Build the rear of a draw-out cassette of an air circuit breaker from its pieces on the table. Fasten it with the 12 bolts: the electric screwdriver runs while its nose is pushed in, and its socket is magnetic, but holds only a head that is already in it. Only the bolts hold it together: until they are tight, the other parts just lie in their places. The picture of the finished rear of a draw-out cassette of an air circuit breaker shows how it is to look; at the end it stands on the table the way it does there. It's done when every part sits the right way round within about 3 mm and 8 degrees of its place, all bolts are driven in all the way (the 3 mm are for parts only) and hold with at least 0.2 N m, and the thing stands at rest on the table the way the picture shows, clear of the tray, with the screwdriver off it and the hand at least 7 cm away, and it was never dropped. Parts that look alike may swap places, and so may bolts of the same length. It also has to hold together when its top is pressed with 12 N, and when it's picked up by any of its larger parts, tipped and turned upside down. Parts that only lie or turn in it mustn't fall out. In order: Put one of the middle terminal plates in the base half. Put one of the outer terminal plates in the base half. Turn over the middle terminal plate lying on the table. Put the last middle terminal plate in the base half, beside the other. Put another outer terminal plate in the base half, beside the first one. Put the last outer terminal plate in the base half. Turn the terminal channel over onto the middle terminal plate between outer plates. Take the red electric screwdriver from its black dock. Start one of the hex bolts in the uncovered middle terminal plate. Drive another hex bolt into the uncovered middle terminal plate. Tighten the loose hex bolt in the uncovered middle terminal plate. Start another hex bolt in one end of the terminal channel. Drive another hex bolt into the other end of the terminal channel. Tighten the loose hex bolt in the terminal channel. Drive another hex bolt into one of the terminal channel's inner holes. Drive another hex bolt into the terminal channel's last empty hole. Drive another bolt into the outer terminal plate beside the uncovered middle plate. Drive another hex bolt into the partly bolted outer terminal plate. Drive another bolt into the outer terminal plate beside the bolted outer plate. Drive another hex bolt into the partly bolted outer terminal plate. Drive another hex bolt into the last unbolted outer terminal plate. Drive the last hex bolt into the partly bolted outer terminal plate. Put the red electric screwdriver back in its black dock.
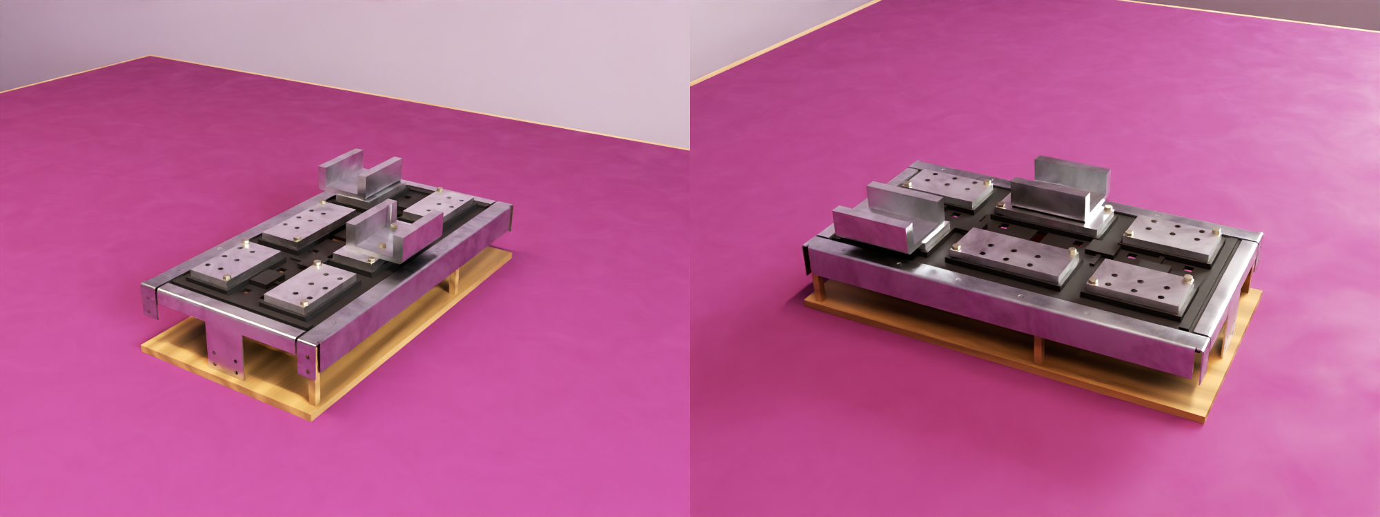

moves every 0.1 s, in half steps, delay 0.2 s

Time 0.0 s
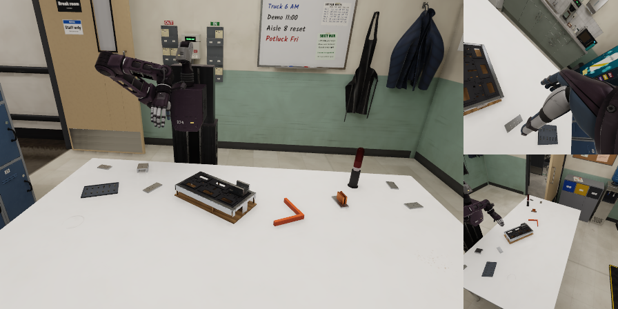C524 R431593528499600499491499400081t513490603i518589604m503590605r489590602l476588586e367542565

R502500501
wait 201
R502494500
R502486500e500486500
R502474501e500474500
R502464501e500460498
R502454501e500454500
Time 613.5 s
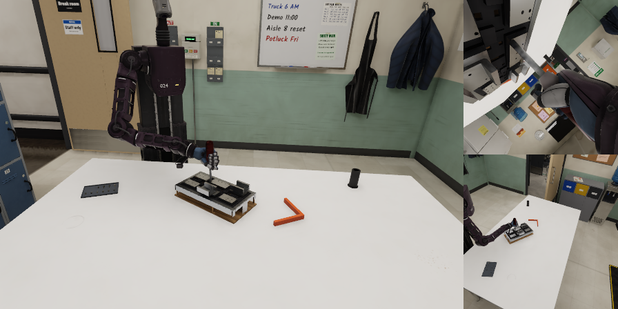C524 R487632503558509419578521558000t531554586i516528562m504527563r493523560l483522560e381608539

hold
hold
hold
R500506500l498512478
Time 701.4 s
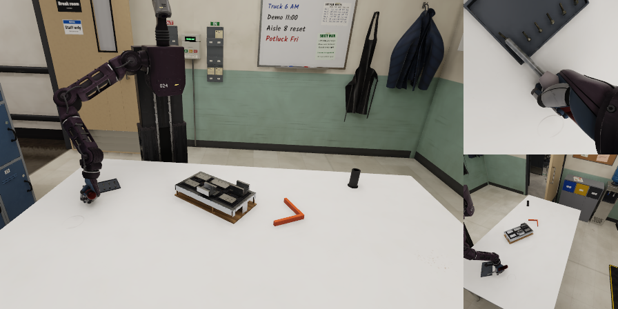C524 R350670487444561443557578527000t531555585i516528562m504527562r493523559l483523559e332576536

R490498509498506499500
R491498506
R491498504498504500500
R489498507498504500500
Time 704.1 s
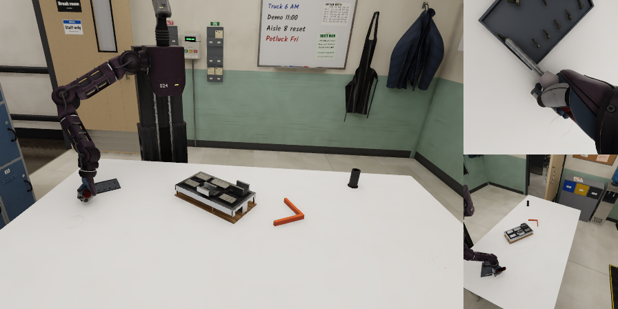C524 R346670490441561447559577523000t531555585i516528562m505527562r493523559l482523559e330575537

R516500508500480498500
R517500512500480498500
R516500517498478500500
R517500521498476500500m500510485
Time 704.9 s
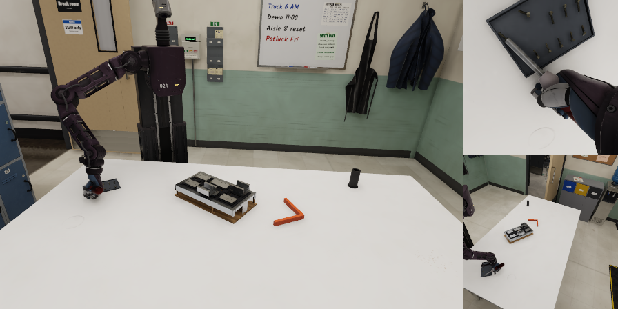C524 R352670495457561433550578538000t531555585i516528562m504527562r493523559l482523558e328574539

R513500522498476499500i501511483
R510498516498480499500
R506498509
hold
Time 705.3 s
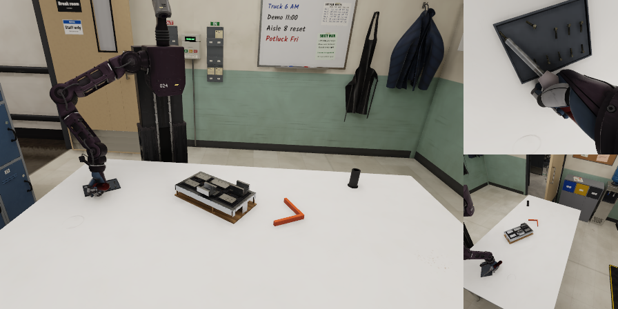C524 R355670499469561427543578546000t531555585i516528562m504527562r493523559l482523558e327572540

hold
hold
hold
Ri502511483
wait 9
Ri503511483
Rm501510485l498512480
hold
hold
Rm500510485
hold
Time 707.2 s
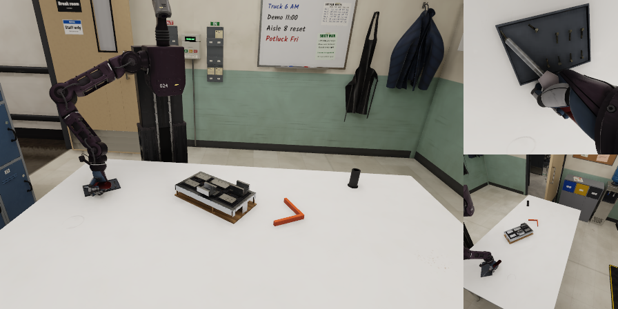C524 R356670500472560425541578548000t531555585i516528562m505527562r493523559l482523558e326572540

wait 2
Ri502511483
hold
R500500500500502498500
R495498497500508498500m499510485
R490498494498514499500
R490496492498516499500
R490496492500514498500
R488496495500512498500
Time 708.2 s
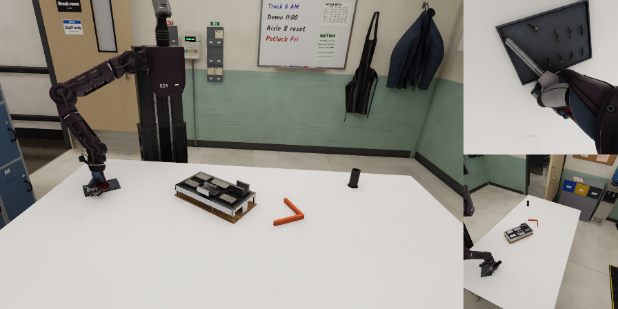C524 R354670499468560427544578545000t531555585i516528562m504527562r493523559l482523558e326572540

R487498499500510498500m500510485
R492498502500506500500
Rl499512479
hold
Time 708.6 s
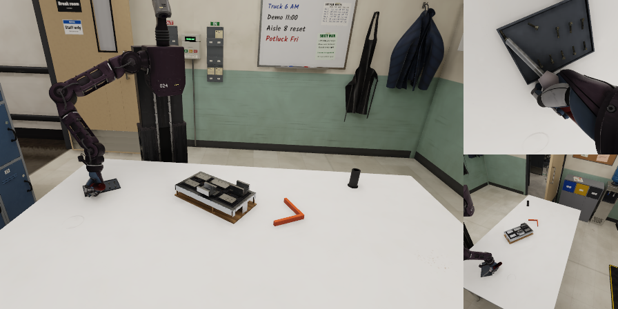C524 R351669498462561430548577541000t531555585i516528562m504527562r493523559l482523558e326571540

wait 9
Rl499512480
hold
hold
hold
Ri501511483
hold
hold
Rt497503498m501510485
hold
hold
Ri502511483m500510485
hold
hold
Rt498503499
hold
hold
hold
R498500499500504500500
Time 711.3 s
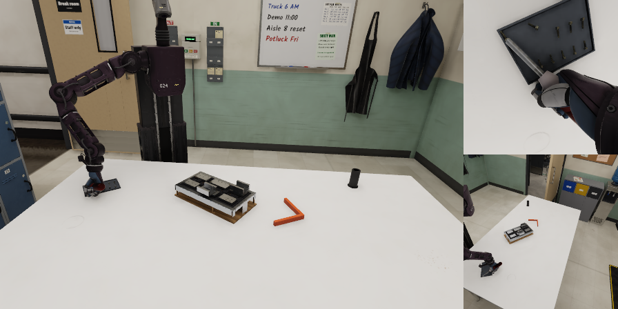C524 R351669498462560430548578541000t530555586i516528562m505527562r493523559l483523558e326571540

R488500495500514498500i503510483
R481502490500522498500
R479502489501526498500m499510485
R482500492500522500500l498512480
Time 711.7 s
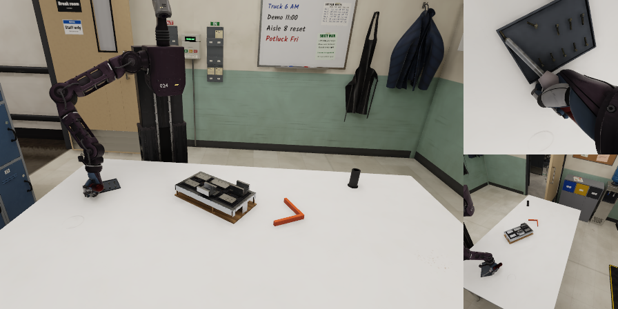C524 R350670497457561433551577538000t530555586i516528562m505527562r493523559l483523558e326572540

R489498498496512501500
R496498501494504501500
R500498500496500501500
R502500500495500503500m500510485
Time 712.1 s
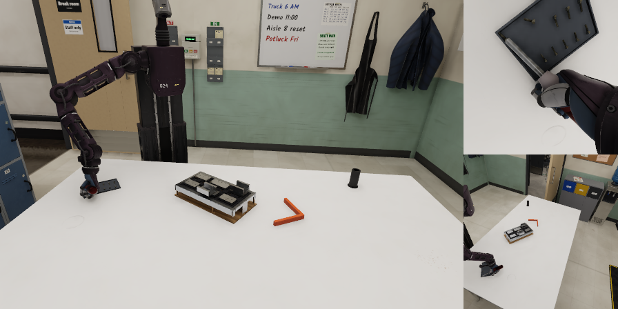C524 R346670496449560439555578531000t531555586i516528562m504527562r493523559l482523558e327572539

R501500498492502510500
R500500500493504512500l499512480
R498500500495502512500t498503498
R499500502496502507500i502511483
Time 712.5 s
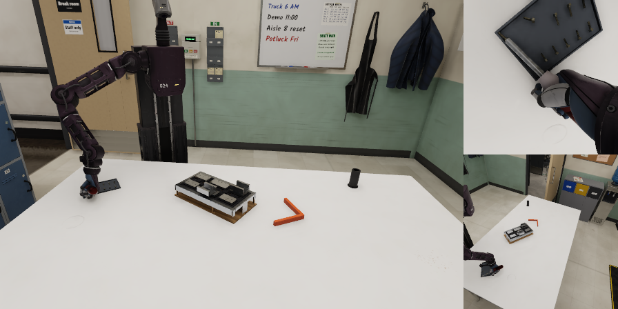C524 R346670496444556438551581528000t531555586i516528562m504527562r493523559l482523558e328574539

R497498503495502505500
R499498502495502503500
R500500500
R502500500497500503500
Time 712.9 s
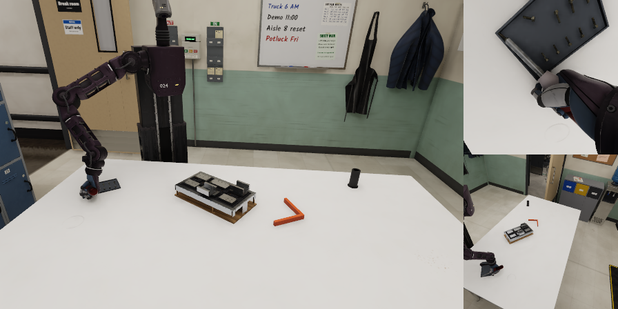C524 R346670495440551439547585525000t531555585i516528562m504527562r493523559l482523558e329576539

R502498500494502510500
R500498500491504512500r499512484
R498498500492502510500
R499498502494502508500
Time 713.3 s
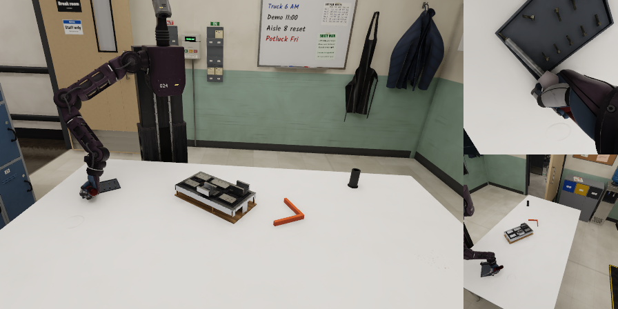C524 R345670495436547439542588523000t531555585i516528562m504527562r493523559l482523558e330577539

R499500502495502505500
R499502502497500505500
R502500500
R502498500495500503500m501510485
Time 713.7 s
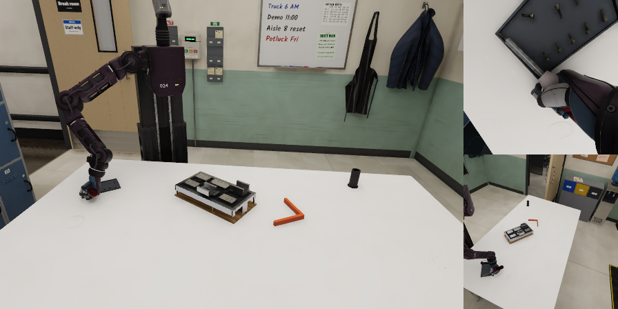C524 R345669495433541439538591519000t531555585i516528562m504527562r493523559l482523558e331579540

R500496500489502507500
R500496500490504509500
R499498502492504508500m500510485
R499500502493502506500r499512483
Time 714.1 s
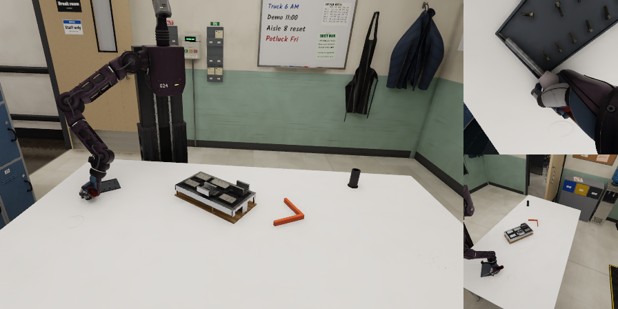C524 R345669495430536438534593516000t531555585i516528562m505527562r493523559l482523558e332581540

R499500504493502506500
R500498502493500504500
R502500500t498504498
R504500499494500501500
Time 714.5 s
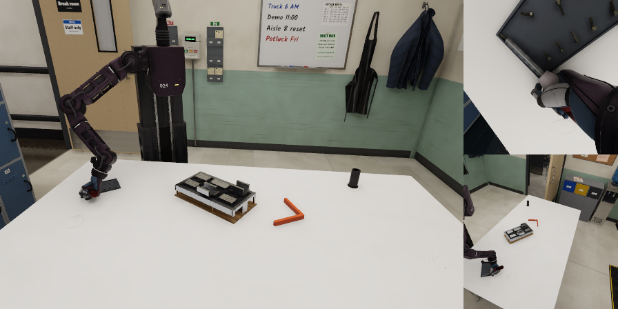C524 R344668495427530439529595512000t531555585i516528562m505527562r493523559l482523558e333583540

R502500500492504508500
R502498500490504511500
R500498500490504509500
R500498502491502506500m499510485
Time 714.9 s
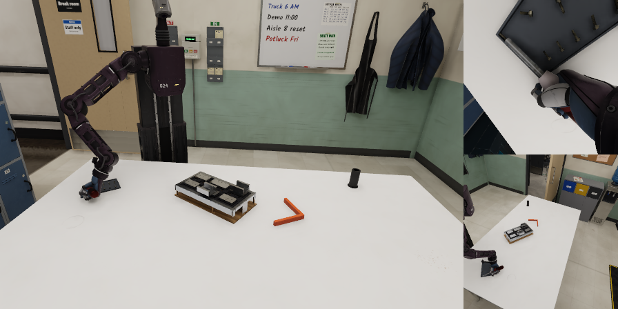C524 R344668495425525439525596510000t531555585i516528562m505527562r493523559l482523558e334584540

R499498504491502504500
R499500502491502504500
R499500502491502504500r498512483
hold
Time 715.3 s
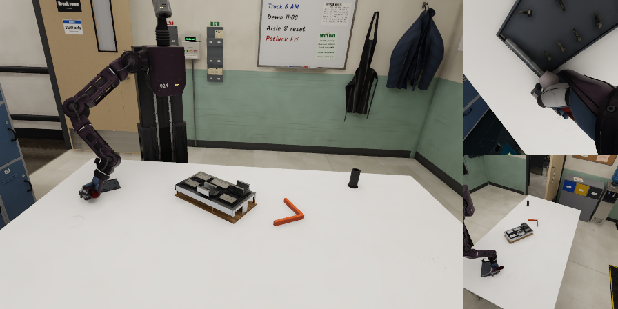C524 R344668495423519439520598505000t531555585i516528562m504527562r493523559l482523558e336586540

R501500504m500510485
R500500502496500499500
hold
hold
Ri501511483e494518528
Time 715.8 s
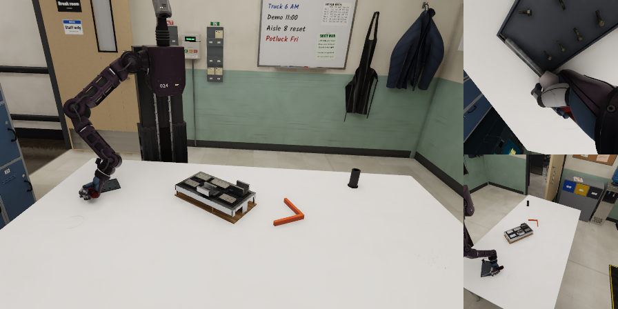C524 R343667495422516440517598504000t531555585i516528562m504527562r493523559l482523558e337587540

hold
hold
hold
Rt497504498
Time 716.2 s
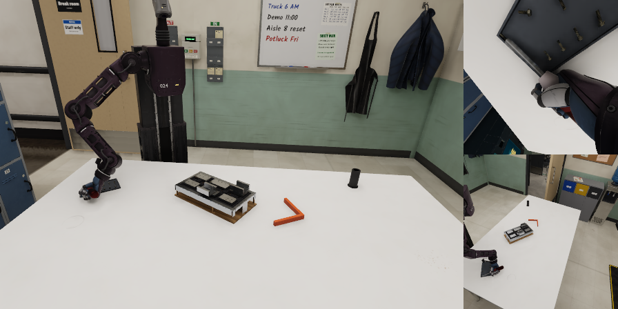C524 R343667495422516440517598504000t531555585i516528562m504527562r493523559l482523558e336590544

Ri502511483
hold
Rr499512483
Rm501510485
hold
Rt498505498
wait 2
Ri503511483m500510485
R502496501
R502490501
R504480499t498505497
R505472497
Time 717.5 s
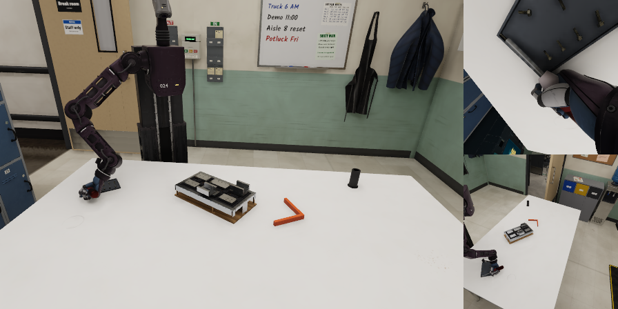C524 R343667495422516440517598504000t531555586i516528562m505527562r493523559l482523558e336590544

R507470496
R505472497
R503480497
Rm499510485
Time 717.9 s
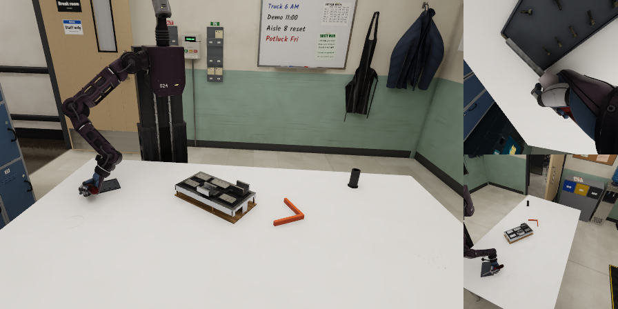C524 R344662495422516439518598502000t531555586i516528562m505527562r493523559l482523558e334587543

hold
hold
hold
Rt497504497
hold
hold
Ri502511483
Rm500510485l498511479
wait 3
